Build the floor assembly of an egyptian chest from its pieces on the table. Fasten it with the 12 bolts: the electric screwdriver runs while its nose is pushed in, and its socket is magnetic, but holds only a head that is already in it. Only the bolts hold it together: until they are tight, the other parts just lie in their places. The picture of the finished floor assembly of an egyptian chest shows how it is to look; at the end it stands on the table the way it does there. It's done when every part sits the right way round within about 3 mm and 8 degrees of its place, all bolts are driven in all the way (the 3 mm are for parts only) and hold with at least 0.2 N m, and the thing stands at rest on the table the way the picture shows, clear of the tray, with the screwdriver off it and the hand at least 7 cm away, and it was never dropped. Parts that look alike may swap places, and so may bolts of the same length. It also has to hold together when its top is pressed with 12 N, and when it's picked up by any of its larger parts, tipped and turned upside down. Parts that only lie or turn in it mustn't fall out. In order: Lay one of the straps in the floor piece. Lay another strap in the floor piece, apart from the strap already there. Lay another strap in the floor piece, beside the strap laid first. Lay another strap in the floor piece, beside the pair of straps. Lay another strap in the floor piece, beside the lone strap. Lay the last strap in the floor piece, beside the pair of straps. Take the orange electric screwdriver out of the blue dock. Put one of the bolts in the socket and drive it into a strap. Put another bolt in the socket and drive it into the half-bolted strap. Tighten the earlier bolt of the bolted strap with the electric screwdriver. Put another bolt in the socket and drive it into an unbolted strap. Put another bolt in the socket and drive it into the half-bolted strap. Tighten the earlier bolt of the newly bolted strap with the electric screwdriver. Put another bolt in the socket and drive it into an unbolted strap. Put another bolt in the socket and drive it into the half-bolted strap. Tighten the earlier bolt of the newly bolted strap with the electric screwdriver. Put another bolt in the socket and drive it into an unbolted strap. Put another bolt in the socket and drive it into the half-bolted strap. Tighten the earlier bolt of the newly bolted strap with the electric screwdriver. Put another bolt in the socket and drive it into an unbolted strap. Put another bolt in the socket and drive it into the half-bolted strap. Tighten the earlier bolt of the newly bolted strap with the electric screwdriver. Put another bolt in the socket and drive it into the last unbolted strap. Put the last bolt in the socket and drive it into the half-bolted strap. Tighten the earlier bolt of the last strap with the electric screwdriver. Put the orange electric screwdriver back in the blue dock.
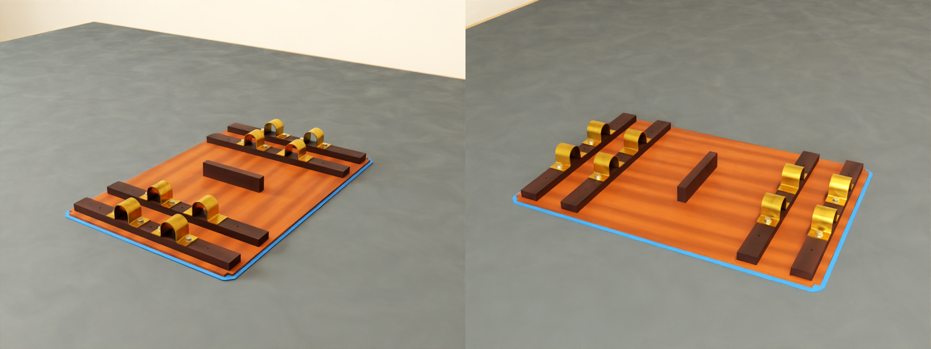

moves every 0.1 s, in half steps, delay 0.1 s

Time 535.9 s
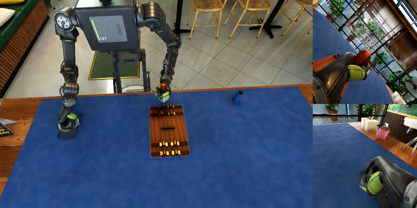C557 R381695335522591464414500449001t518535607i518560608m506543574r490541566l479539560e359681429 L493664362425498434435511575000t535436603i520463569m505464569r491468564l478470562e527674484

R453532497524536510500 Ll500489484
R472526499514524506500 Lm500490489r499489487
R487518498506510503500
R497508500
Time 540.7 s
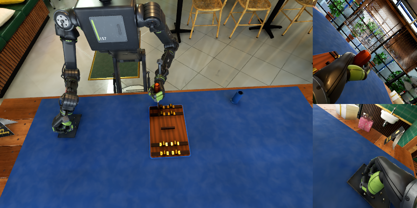C557 R369703335506597476403499475001t518535607i518560608m506543574r490541566l479539560e363680421 L485662361425497434434511575000t535436602i520463569m506464569r491468565l479470562e523676483

L501506501
hold
L499506501l499490484
Lr498489488
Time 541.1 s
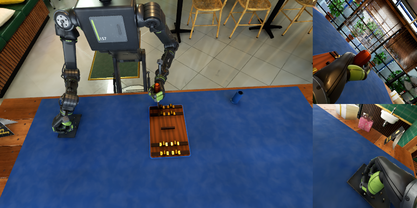C557 R369703335506597476403499475001t518535607i518560608m506543574r490541566l479539560e363680421 L485663361425498434435512575000t535436602i520463569m506464568r491468565l479470562e523676483

L500506500
hold
L500506500
hold
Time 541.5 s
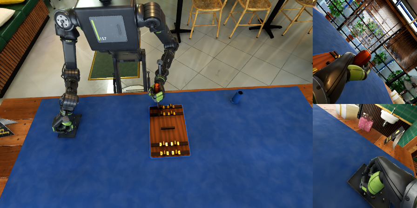C557 R369703335506597476403499475001t518535607i518560608m506543574r490541566l479539560e363680421 L485663361425498434435512575000t535436602i520463569m506464568r491468564l478470562e523676483

L500506500
hold
hold
hold
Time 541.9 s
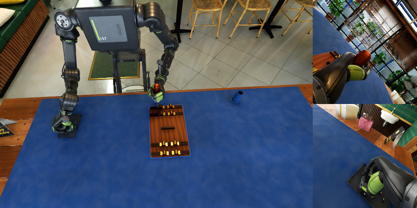C557 R369703335506597476403499475001t518535607i518560608m506543574r490541566l479539560e363680421 L485663361425498434435512575000t535436602i520463569m506464568r491468564l478470562e523677483

L500506500r499488488
hold
hold
hold
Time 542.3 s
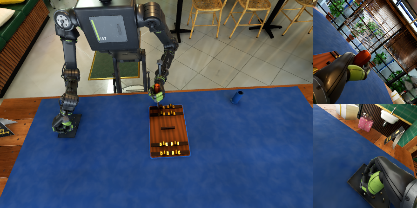C557 R369703335506597476403499475001t518535607i518560608m506543574r490541566l479539560e363680421 L485664361425498434434512575000t535436602i520463569m506464569r491468564l478470562e523677483

hold
hold
hold
hold
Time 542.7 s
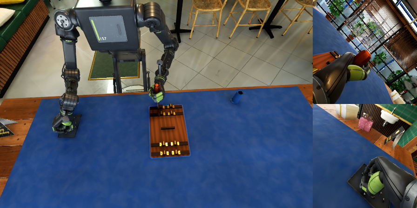C557 R369703335506597476403499475001t518535607i518560608m506543574r490541566l479539560e363680421 L485664361425498434435512575000t535436602i520463569m506464569r491468564l478470562e523677483

hold
hold
hold
hold
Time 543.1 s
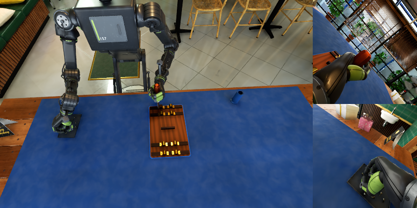C557 R369703335506597476403499475001t518535607i518560608m506543574r490541566l479539560e363680421 L485664361425498434435512575000t535436602i520463569m506464569r491468564l478470562e523677483

hold
hold
hold
hold
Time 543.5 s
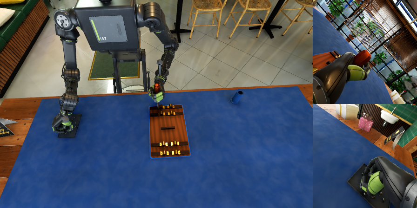C557 R369703335506597476403499475001t518535607i518560608m506543574r490541566l479539560e363680421 L485664361425498434435512575000t535436602i520463569m506464569r491468564l478470562e523677483

hold
Lm499490489
L503504500500496503500
L503500500500494503500l500489484
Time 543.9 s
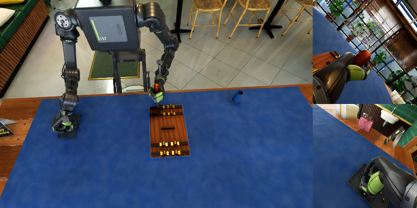C557 R369703335506597476403499475001t518535607i518560608m506543574r490541566l479539560e363680421 L485663361425498434434512574000t535436602i520463569m505464569r491468564l478470562e522677483

L503496500500492503500
L504494502500492503500
L504490502m500490489e491502503
L501486501501496501500e504500499
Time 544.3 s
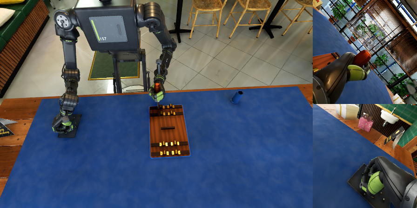C557 R369703335506597476403499475001t518535607i518560608m506543574r490541566l479539560e363680421 L486663361428497431431511571000t535436602i520463569m505464569r491468564l479470562e519678484

L500484500
L499490501e513496496
hold
hold
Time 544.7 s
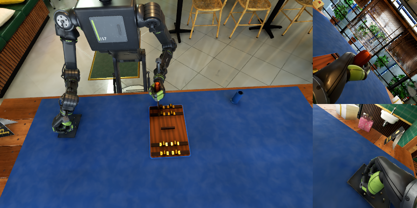C557 R369703335506597476403499475001t518535607i518560608m506543574r490541566l479539560e363680421 L486661361429496430430511570000t535436602i520463569m505464569r491468564l479470562e519678484

hold
hold
hold
Ll499490484
Lr498489487
hold
hold
hold
Li501491488
hold
hold
Lr499488488
hold
hold
hold
Ll500489484
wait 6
Li502490489
hold
hold
Li501490489r499488489
Lm500490490
hold
hold
hold
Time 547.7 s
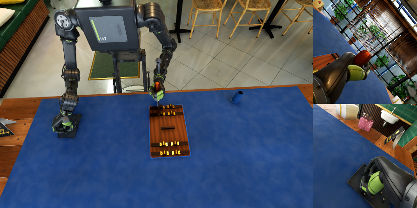C557 R369703335506597476403499475001t518535607i518560608m506543574r490541566l479539560e363680421 L486661361429497430430510570000t535436602i520463569m506464569r491468564l478470562e520678484

hold
hold
Ll499490484
Lr498489488
hold
Lm500490489
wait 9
Ll500489484
hold
hold
hold
hold
hold
Lr499488488
Li501490489
hold
hold
hold
hold
hold
hold
hold
Ll499490484
hold
hold
hold
hold
hold
hold
hold
hold
Lm499490489
hold
hold
Ll500490484
hold
hold
hold
Lm500490489
Lr499489487
hold
hold
hold
hold
hold
hold
Lr498488488
hold
hold
hold
hold
hold
hold
hold
Lr499488488
Lm500490490
hold
hold
hold
hold
Ll500489483
R497500500500502500500
R494504500500506500500
R493508498500508497500
R490512498500508497500
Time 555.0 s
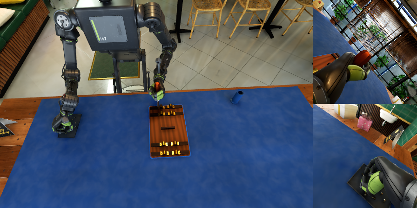C557 R368704335505597476403500478001t518535607i518560608m506543574r490541566l479539560e364680421 L486661361429497430430510570000t535436602i520463569m505464569r491468564l479470562e520678484

R490512498500506500500
R494512500500504500500
R499508501
hold
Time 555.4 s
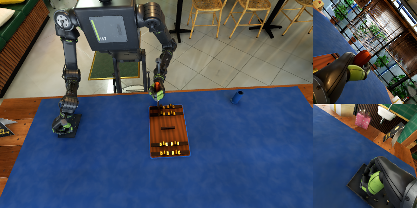C557 R367707334505597476402501482001t518535607i518560608m506543574r490541566l479539560e364680421 L486661361429497430430510570000t535436602i520463569m505464569r491468564l479470562e520678484

R499502501 Lr498488489
Rt499499500
Lm500490489
Ll500490484
hold
Lr499488488
hold
hold
Ri499500501
Rt499499501
Ll499490484
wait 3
R500504503
Rt500504500i501495500
R500502503 Li502490489
R501502501500500500500i501495500
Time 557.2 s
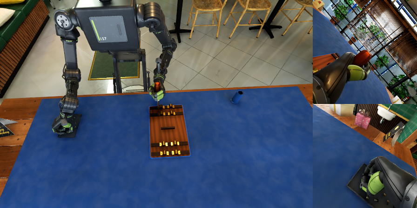C557 R367707334505597476402500482000t517535606i518558608m506543574r490541566l479539560e364680421 L486661361429497430430510570000t535436602i520463569m506464569r491468564l478470562e520678484

R500502500t500502500i500495500
Ll500489484
Rt500503500i500498500
Rt500499500 Li501490489
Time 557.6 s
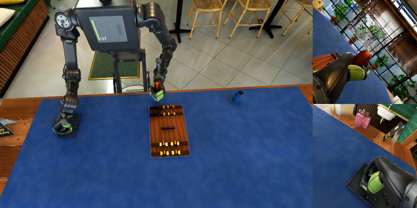C557 R367707334505597475402500482000t517539606i519552608m506543574r490541566l479539560e364680421 L486661361429497430430510570000t535436602i520463569m506464568r491468564l478470562e520678484

Rt500500499i500499499m500500498r500500499l500500499
Rm500500497r500500498l500500498
Ri500498499r500500497
Rt500501500m500500498l500500498
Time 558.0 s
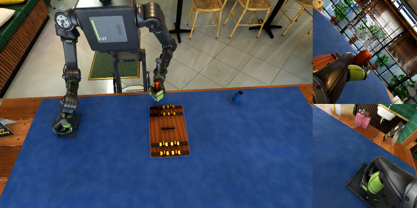C557 R367707334505597476402500482000t517539606i519552607m506543572r490541564l479539558e364680421 L486661361429497430430510570000t535436602i520463569m506464568r491468564l479470562e520678484

hold
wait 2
Lr498489488
Re599524519
hold
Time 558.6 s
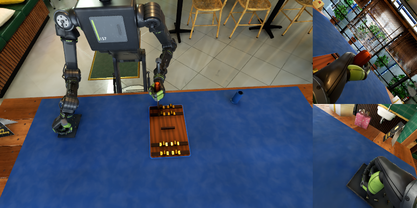C557 R367707334505597476402500482000t517539606i519552608m506543571r490540563l479539557e364680421 L486661361429497430430510570000t535436602i520463569m506464568r491468564l479470562e520678484

hold
hold
L497496500
hold
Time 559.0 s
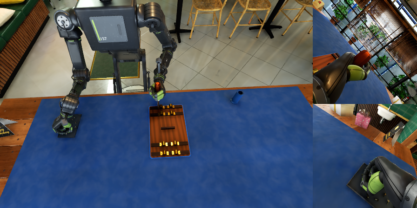C557 R367707334505597476402500481000t518538606i519551608m506543571r490540563l479539557e377683424 L486661361429497430430510570000t535436602i520463569m506464568r491468564l479470562e520678484

hold
hold
hold
R499500501e487498498
R499498501 Lr499488488l499490484e506498500
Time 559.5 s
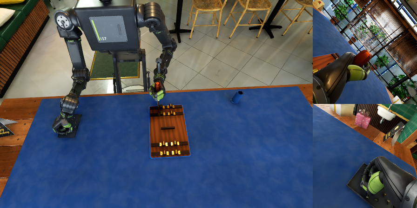C557 R367707334505597476402500482000t518538606i519551608m506543571r490540563l479539557e377683424 L486661361429497430430510570000t535436602i520463569m506464568r491468564l479470562e520678484

R500496500e482496495 Li501490489m499490490e506498500
R500494500 Le506498500
Le506498500
Le506498500
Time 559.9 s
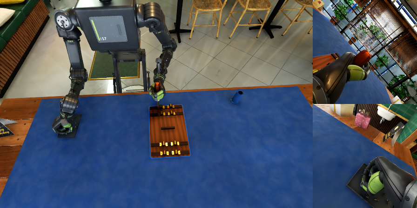C557 R367707335505597476402500482000t518538606i519551608m506543571r490540563l479539557e373683423 L486661361429497430430510570000t535436602i520463569m505464569r491468564l478470562e520678484

Le506498500
Le507498499
hold
hold
Rt500502499
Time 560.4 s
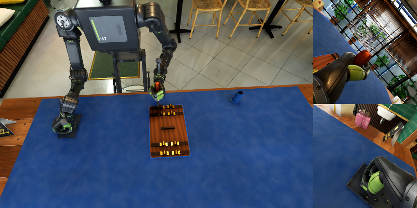C557 R367706335505597476402500482000t517538606i519551608m506543571r490540563l479539557e373683423 L486661361429497430430510570000t535436602i520463569m505464569r491468564l478470562e520678484

R499496501t501504498i501497498m500501498r500501498l500501499 Lm500490489
R499492501i501496498m500500497r500500497l501501498
R499484501m500500497r500500497l501501498
R499480501m500500497r500500497l500501498 Ll500489484
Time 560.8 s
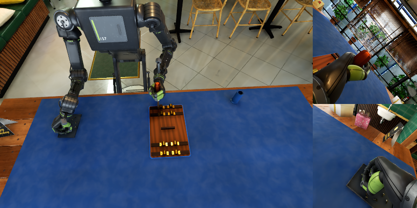C557 R367705335505597476402500482000t518539606i520551608m506544568r490541561l479540555e373683423 L486661361429497430430510570000t535436602i520463569m505464569r491468564l478470562e520678484

R499482501m500500497l500500498
R500486500m500500497r500501498l500500498
R500490500m500501498l500501498
Rr500501499
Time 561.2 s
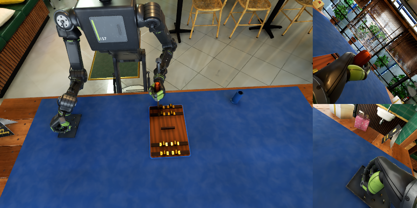C557 R367702335505597476402500482000t518539606i520551608m506544565r490541558l479541553e373682422 L486661361429497430430510570000t535436602i520463569m505464569r491468564l478470562e520678484

Rm500501499r500501499
R499500501
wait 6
Lm500490489
hold
hold
hold
hold
R503496500500496500500 L499494501
R510494502500490500500 L499488501e516496496
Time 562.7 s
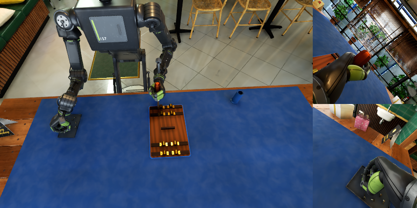C557 R367702335505597476402500482000t518539606i520551608m506545564r490542557l478542552e373682422 L486661361429497430430510570000t535436602i520463569m505464568r491468564l479470562e520678484

R520490500497478500500e483502511 L499476496e527494485
R528484501496464498500e466500513 L499466487e542494469
R540480501496454496500 L495454472l499490485e557494443
R549478503494446494500i500497498 L494444456
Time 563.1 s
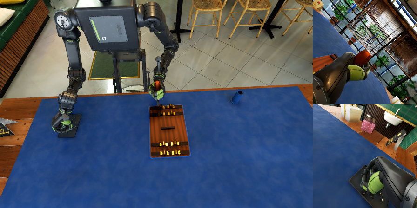C557 R371700334509597475406500466000t518539606i520551608m506545564r490542557l478542552e369682424 L486656359429497430430510570000t535436602i520463569m505464568r491468564l479470562e524677481

R554474501492440494500 L492436439e562488394
R558474500489440491500 L489434428501502499500
R562474499486442486500 L486434422e540482374
R564476500486442480500t500505497 L482434423m500490490e524480378
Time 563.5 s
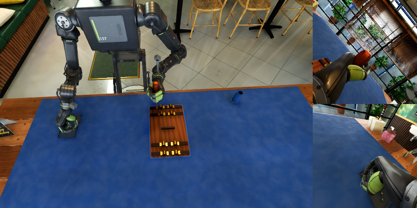C557 R385694335526594477432501426000t518539606i519551608m506545564r490542557l478542552e362682429 L484642345428496430430510571000t535436602i520463569m505464568r491468564l478470562e537675452

R564474500486444474500 L475432427500502497500e510476383
R565472502485448470500e465488503 L469430430e497472387
R566474500487454463500e463488499 L462432434e486474392
R569474500487456457500 L453430439e473472393
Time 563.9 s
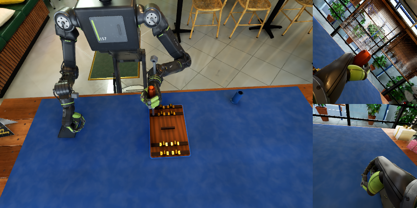C557 R399689335547586483463502407000t518539606i519551608m506545564r490542557l478542552e357681430 L479630330427496431431511572000t535436602i520463569m506464569r491468564l478470562e538671434

R568474499490462452500 L443432449499502499500
R568474499493468449500 L433434459e451476411
R567476497496472443500 L423440471r499489487l500489484
R564480497497478442500 L417444488501502499500
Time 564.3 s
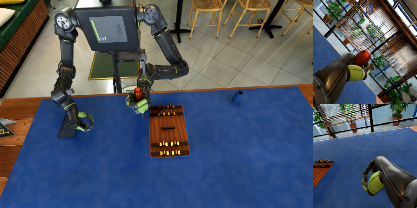C557 R416684335577564495492502400000t517539606i519551608m506545564r490542557l478542552e354680429 L467616318427496432432512573000t535436602i520463569m506464569r491468564l478470562e529666413

R562482499499484438500 L408450502e428484442
R561484500502488438500 L405458513500502497500
R557486501503492442500 L405468524e429488460
R548488501503494451500e545512495 L406476532500502500500e450476459
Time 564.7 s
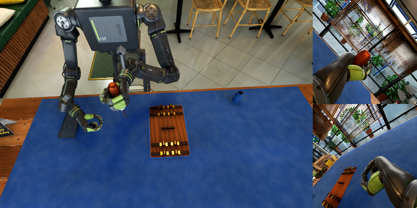C557 R432678335598520508508501400000t517539606i519551607m506545564r490542557l478542552e367683428 L445605318426496433433512574000t535436602i520463569m506464569r491469564l478470562e510662398

R537492501502496462500e524504494 L413480536e467464460
R525494501502498476500 L424484536m500490489r498488488e463472469
R514494503502500487500e509500497 L444488528
R506496503500500494500 L463492519500502497500
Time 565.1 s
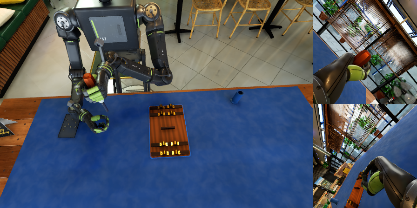C557 R439676335599495511511501401000t517539606i519551607m506545564r490542557l478542552e371684428 L428602325425496434434512574000t535436602i520463569m506464568r491469564l478470562e501657392

Re492498494 L481494512
L493496507
L498496504
hold
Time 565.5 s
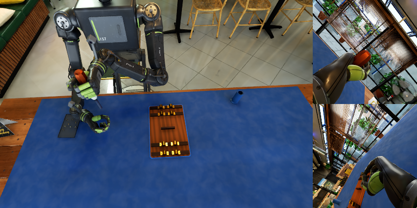C557 R439676335599494511511500401000t517539606i519551607m506545564r490542557l478542552e370684427 L424602327425496434434513574000t535436602i520463569m506464568r491469564l478470562e499657391

hold
hold
hold
Ll499490484
Lr499488489
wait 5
Lm499490490
hold
Rt501505498
hold
Ll500489484
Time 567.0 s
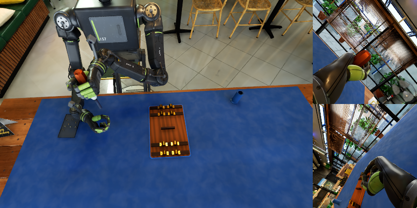C557 R439676335599494511511500401000t517539606i519551607m506545564r490542557l478542552e370684427 L423602327425496434434513574000t535436602i520463569m505464569r491468564l478470562e498657391

hold
Rt501504497
hold
hold
